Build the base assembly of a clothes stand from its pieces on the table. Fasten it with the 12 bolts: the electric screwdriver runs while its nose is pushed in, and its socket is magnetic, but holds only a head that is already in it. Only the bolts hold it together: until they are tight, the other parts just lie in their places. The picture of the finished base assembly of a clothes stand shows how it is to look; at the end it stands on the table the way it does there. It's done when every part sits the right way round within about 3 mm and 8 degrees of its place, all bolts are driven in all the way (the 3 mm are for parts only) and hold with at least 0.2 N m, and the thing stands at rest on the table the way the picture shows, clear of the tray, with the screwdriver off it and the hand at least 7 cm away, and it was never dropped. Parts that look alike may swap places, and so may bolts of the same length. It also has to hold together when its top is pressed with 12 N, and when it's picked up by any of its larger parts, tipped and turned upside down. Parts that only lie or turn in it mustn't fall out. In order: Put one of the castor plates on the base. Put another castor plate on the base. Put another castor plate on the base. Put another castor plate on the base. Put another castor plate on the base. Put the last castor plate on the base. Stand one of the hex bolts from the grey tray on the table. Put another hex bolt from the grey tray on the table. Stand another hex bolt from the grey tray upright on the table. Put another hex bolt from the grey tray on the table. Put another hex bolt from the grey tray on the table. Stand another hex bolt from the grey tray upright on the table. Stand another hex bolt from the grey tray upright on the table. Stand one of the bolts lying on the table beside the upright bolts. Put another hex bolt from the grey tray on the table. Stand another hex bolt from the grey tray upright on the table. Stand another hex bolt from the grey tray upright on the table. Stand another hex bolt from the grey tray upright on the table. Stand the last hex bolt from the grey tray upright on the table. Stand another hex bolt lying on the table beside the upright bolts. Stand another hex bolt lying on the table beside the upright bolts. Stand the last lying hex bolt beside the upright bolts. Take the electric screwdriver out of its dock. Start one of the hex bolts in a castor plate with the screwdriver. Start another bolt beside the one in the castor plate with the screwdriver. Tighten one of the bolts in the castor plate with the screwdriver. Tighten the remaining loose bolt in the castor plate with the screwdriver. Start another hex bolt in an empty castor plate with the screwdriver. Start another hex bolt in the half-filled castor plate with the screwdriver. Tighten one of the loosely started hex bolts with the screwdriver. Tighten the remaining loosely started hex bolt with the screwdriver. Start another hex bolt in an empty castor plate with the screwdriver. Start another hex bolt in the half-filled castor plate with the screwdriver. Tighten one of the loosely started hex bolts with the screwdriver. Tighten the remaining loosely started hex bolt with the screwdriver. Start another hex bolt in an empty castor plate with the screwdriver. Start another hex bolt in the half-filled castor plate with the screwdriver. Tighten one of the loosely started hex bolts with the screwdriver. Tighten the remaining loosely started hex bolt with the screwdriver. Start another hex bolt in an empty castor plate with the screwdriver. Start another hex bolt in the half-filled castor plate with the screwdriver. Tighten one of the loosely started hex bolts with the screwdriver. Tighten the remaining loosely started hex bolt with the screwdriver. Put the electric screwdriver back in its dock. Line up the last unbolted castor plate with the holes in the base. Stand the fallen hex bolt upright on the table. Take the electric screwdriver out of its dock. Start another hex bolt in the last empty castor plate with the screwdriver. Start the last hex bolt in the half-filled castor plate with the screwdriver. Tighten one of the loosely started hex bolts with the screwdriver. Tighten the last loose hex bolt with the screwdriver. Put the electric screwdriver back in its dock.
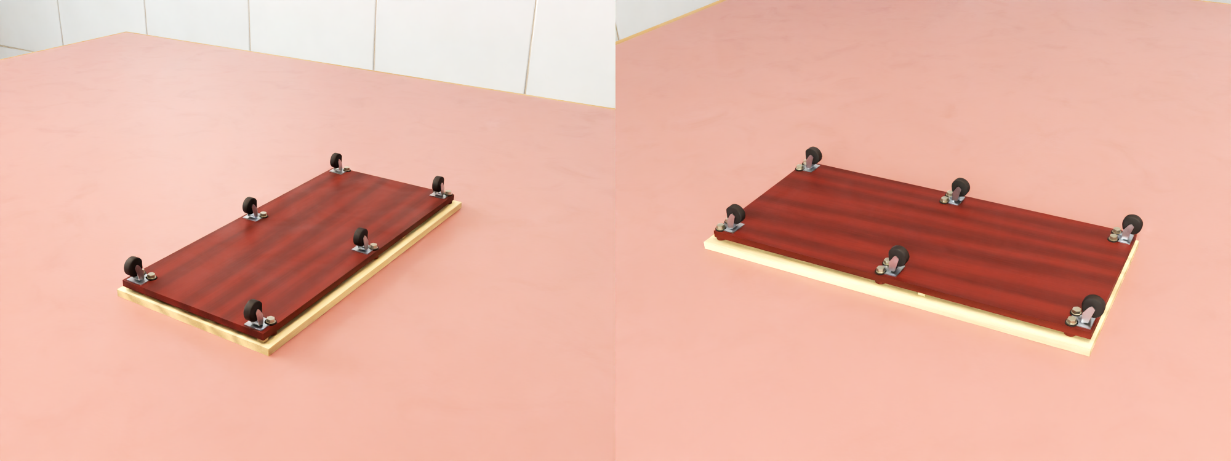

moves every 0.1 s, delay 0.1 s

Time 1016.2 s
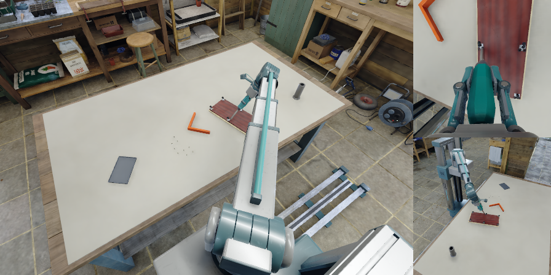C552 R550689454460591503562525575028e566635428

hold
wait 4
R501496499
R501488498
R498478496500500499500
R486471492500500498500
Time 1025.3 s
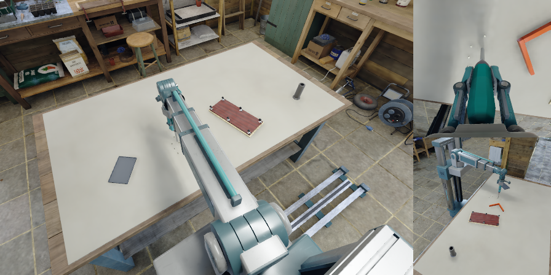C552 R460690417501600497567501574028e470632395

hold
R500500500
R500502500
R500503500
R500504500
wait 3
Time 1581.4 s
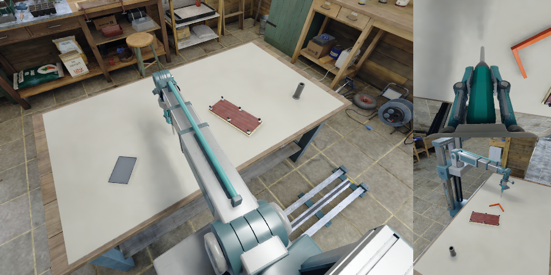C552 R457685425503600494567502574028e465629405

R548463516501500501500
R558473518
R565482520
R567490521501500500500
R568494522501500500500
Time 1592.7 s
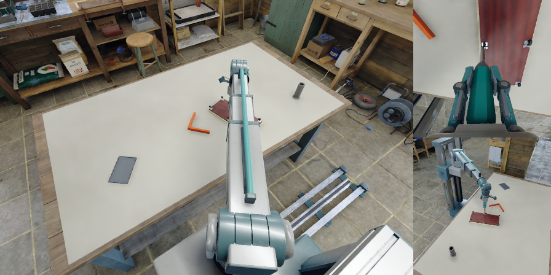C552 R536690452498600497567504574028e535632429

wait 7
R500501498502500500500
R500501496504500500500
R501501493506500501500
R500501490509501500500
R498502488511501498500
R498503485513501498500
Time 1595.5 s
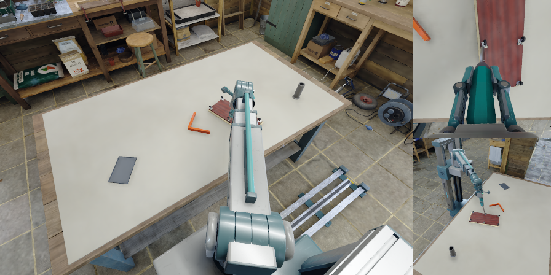C552 R537691440495594533568479570028e537635396

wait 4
R500496504496500500500
R500493508492500499500
R500490515486500499500
R501489519482499498500
R501490522480499498500
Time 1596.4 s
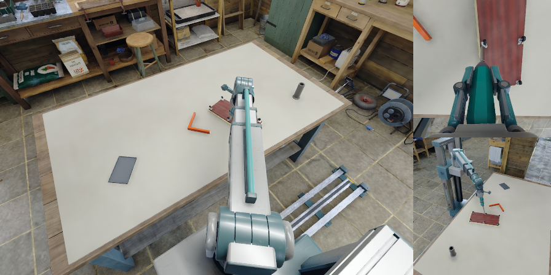C552 R537690442496596527568483571028e537633402

R502493523481499498500
R501497521483500498500
R501499518486500499500
R500501512491500499500
R499502507
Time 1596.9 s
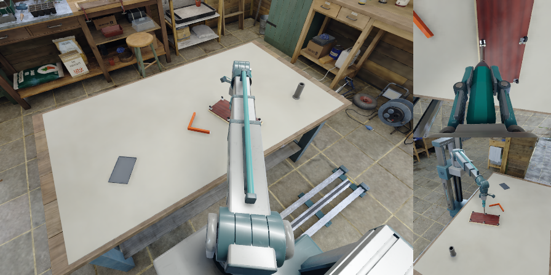C552 R537687450498600502567499574028e537629424

R498502504
R497501503
R497500503
R497499503
R497499502
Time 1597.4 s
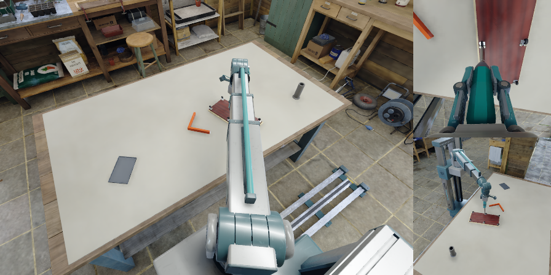C552 R537688453499600498567502574028e536630428

hold
hold
R499500501500500501500
R500500500
R501500499
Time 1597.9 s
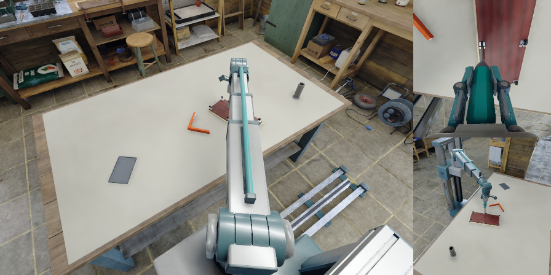C552 R536688453500600498567502574028e535630429

R503499499
R504497500
R505496501
R505496502
R503497502
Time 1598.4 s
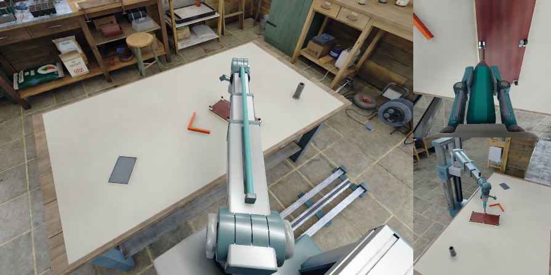C552 R537688453499600498567502574028e536630429

hold
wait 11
R501499500
R501500500
R500502500
R500505500
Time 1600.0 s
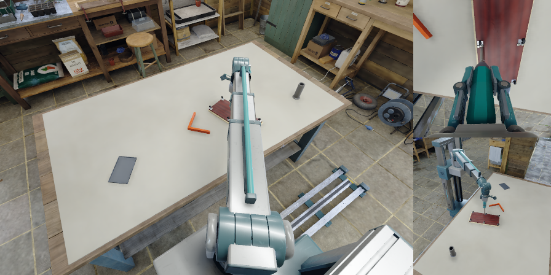C552 R538687454499600498567502574028e537630430

R499506500
R500506500
R500506500
R500508500
R500511500
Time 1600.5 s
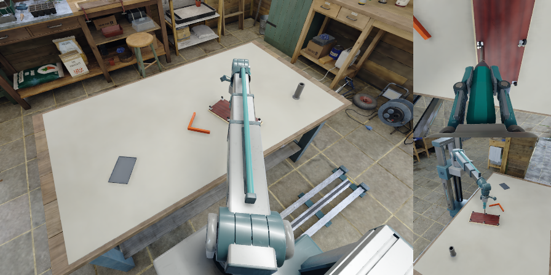C552 R538689454499600498567502574028e537631430

R499512500
hold
hold
hold
hold
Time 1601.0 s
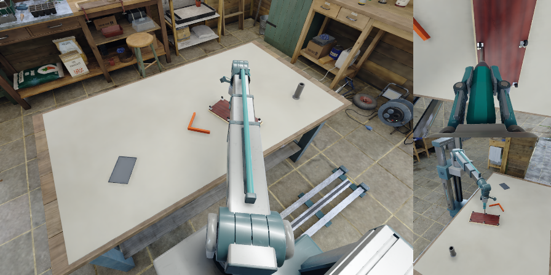C553 R537692452499600499568502573028e536633428

hold
hold
hold
hold
hold
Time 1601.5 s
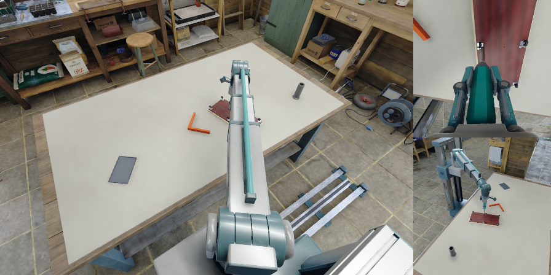C552 R540689453499600499568502573028e539631428

hold
hold
hold
hold
hold
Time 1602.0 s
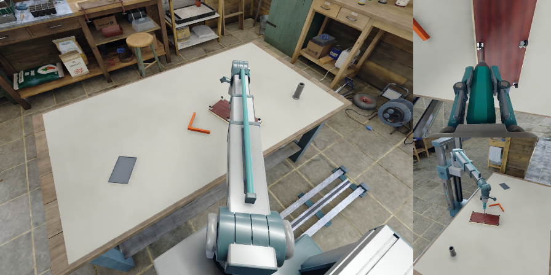C553 R537692452499600498568502573028e536634428

hold
hold
hold
hold
hold
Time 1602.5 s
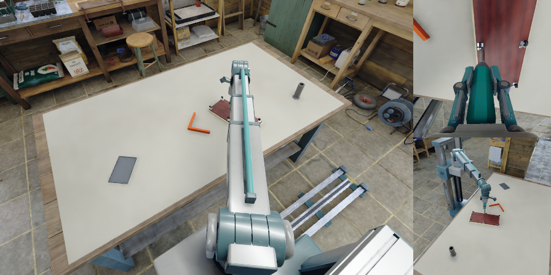C553 R537692452499600499568502574028e536634428

hold
hold
hold
hold
hold
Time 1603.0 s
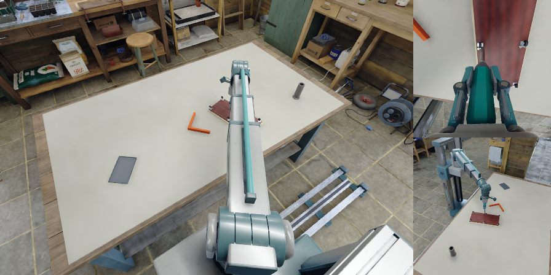C553 R537692452499600499568502573028e536634428

hold
hold
hold
hold
hold
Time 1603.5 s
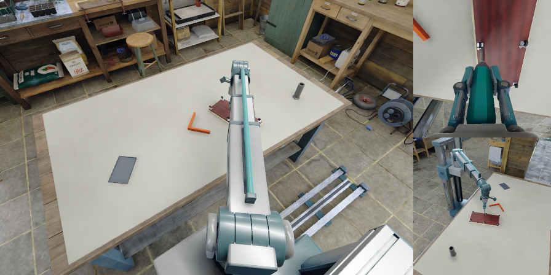C553 R537692452499600499568502573028e536634428

hold
hold
R500505500
R500502500
R500500500
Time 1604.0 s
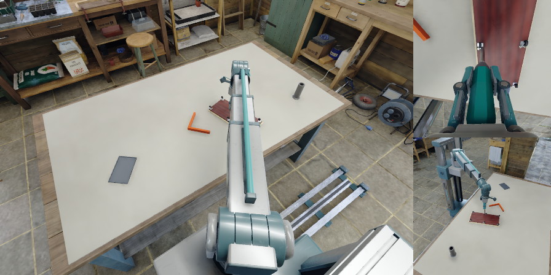C553 R537692452499600499568502573028e536634428

R500498500
R500498500
hold
hold
hold
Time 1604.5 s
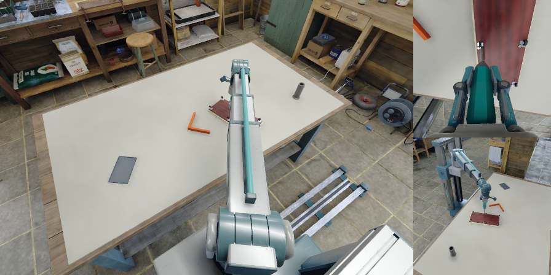C552 R538690454499600498567502574028e537632430

hold
hold
hold
hold
hold
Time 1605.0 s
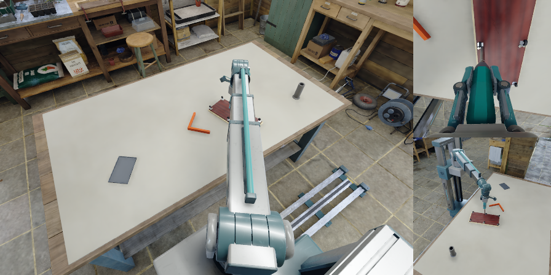C552 R538690454499600498567502574028e537632430

hold
hold
hold
hold
R501501499500499501500
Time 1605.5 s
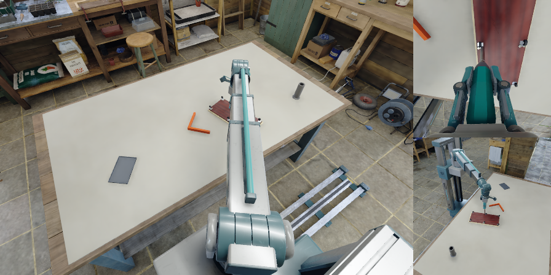C552 R538690454499600498567502574028e537632430

R503501499500499502500
R505501499501499505500
R508501500499500508500
R511501502497500511500
R514502503497499513500
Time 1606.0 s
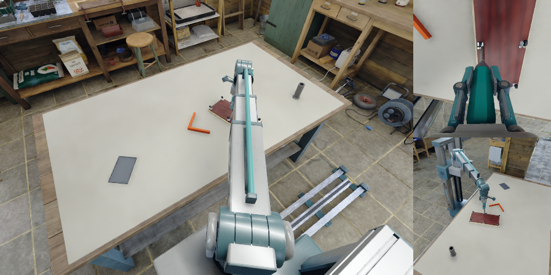C552 R539690454493600499566505574028e540632429

R515503502498499514500
R515503500500499514500
R514504499501499514500
R513504499501500513500
R511504499501500512500
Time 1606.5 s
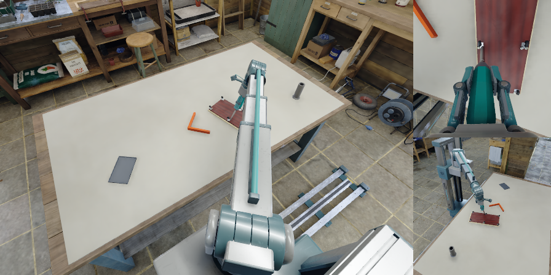C552 R545691454474597497563519575028e554634431

R509503499501500510500
R506502499501500507500
R504501499
R502500500
R502498500
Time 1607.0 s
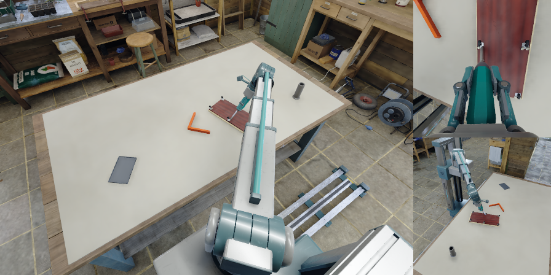C552 R548692454464593498561525575028e563637430

R502497500
R502496500500500501500
hold
hold
hold
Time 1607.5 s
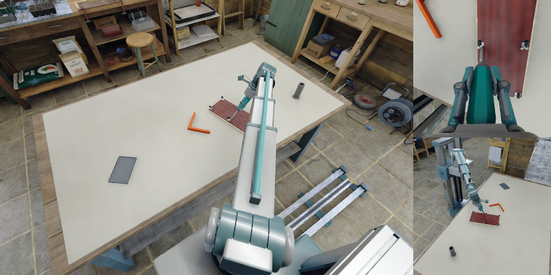C552 R549692454463593498561525575028e564637430

hold
R500499500
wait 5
R499498500500500498500
R495494499500500494500
R490490498500500489500
R482487496500501484500
R477488495500501480500
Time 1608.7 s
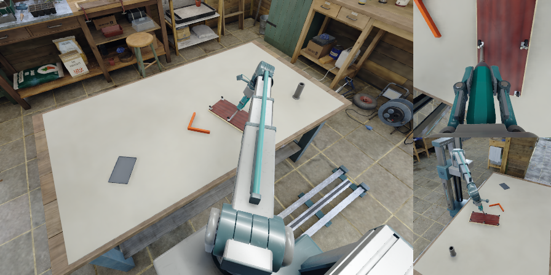C552 R548691454468595498562523575028e561635430

R474491495500501480500
R474495496499501481500
R478497497500501485500
R482500497500501488500
R489502498
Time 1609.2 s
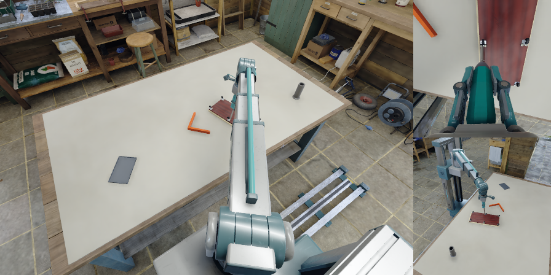C552 R539687452493600498567506574028e540630428

R494505499
R498505500
R499506500
R499506500
R499508500
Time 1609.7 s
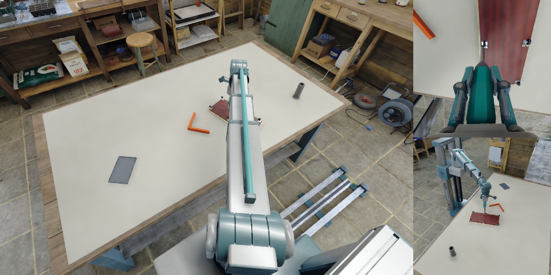C552 R536689452499600498567502574028e535631427

R499510501
R499512501
hold
hold
R500509501
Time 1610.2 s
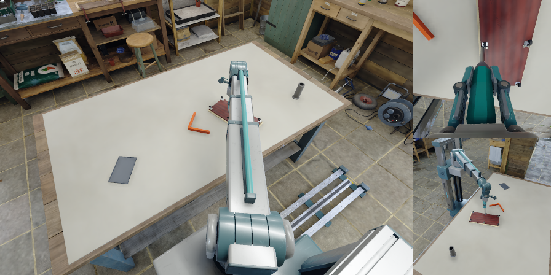C552 R538689450499600499568502573028e537631426

hold
hold
hold
hold
hold
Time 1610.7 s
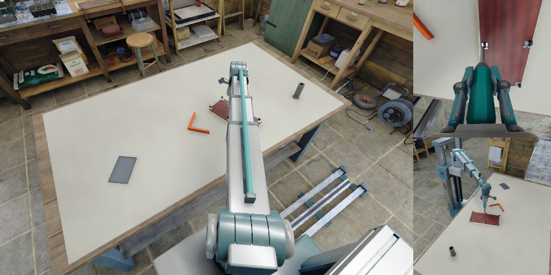C552 R538689450499600499568502573028e537631426

hold
hold
hold
hold
hold
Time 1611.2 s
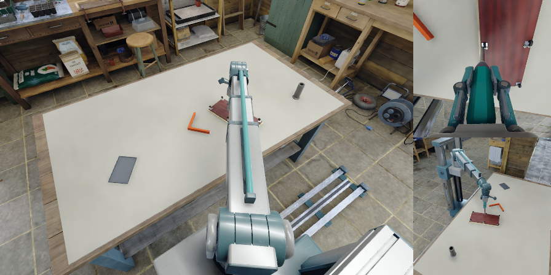C553 R535692450499600498568502574028e534634426

hold
hold
hold
hold
hold
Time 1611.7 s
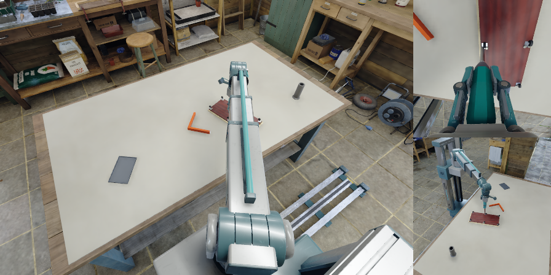C553 R535692450499600498568502574028e534634426

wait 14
R500503500
R500501500
R500499500
R500498500
hold
hold
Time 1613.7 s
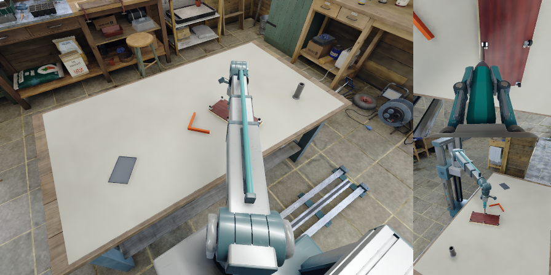C552 R536690452499600498567502574028e535632428

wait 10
R501501499
R501501498501500501500
R502501495504500501500
R501501492507500501500
R499502488510501499500
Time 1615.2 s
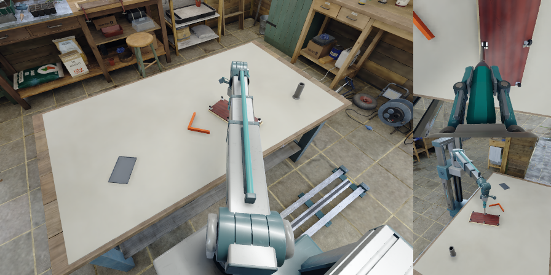C552 R536690451498600501567501574028e535632426

R498502486513501498500
R499502485514501499500
R501503485514500501500
R502503486513500502500
R503504486513500503500
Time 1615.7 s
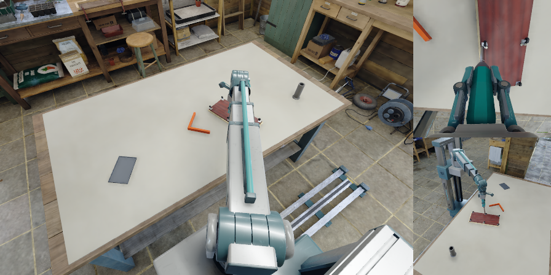C552 R536691445498598519568487573028e535633411

R502504488511500502500
R501504490509500502500
R501503493507500501500
R501501495
R501500497502500501500
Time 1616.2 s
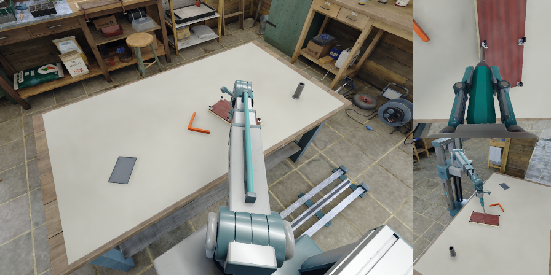C552 R536692441496594533568479570028e536636398

R501498499
R501497498
R501496498
hold
R500498499
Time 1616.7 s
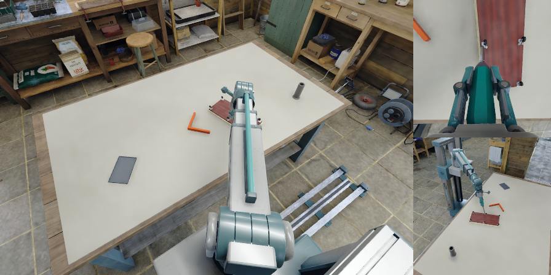C552 R537692440495594533568479570028e537636396

hold
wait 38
R503494500
R507487500
R517480506499500500500
R528477513497500499500
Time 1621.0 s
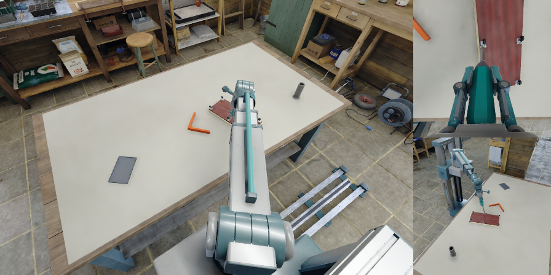C552 R538690440495594533568479570028e538635396

R540477523496500499500
R549478530495500498500
R553479534494499498500
R555480536493499498500
R555481535492499498500
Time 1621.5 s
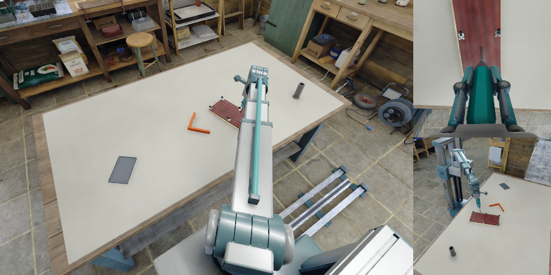C552 R554681450496596527568482571028e550627407

R556482534492500498500
R556483533492500498500
R556483533492500498500
R557482534492500498500
R557481535492499498500
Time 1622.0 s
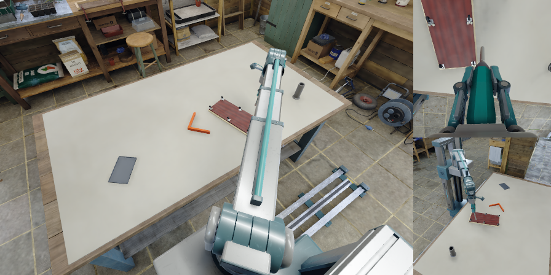C552 R576674464499599517567489573028e568620428

R557481536492499498500
R556481536492499498500
R556480536492500498500
R557479536492500498500
R558480535493500498500
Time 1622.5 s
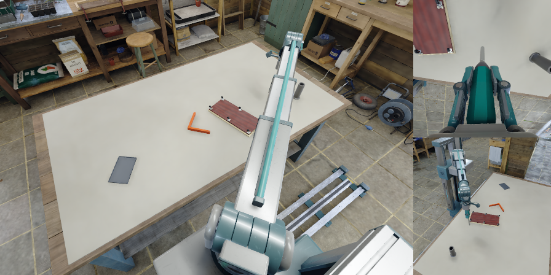C552 R598667478501600506566495575028e587613449

R559481534493500498500
R556483533494499498500
R551483532494499498500
R545485529495500499500
R537486526496500499500
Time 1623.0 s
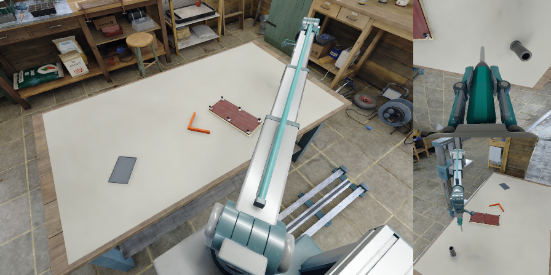C552 R620660491503600496566501576028e607606468

R527490519
R516494511
R507497504
hold
hold
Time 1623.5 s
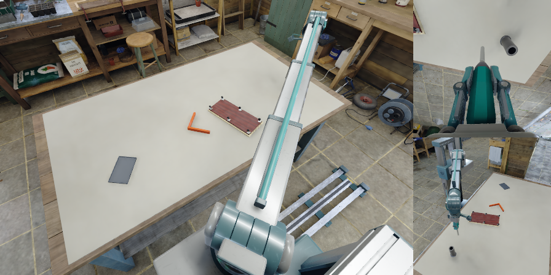C552 R629658497504600494566502575028e616603478

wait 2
B500498500
B500488500
B500472500
B500457500
B500450500
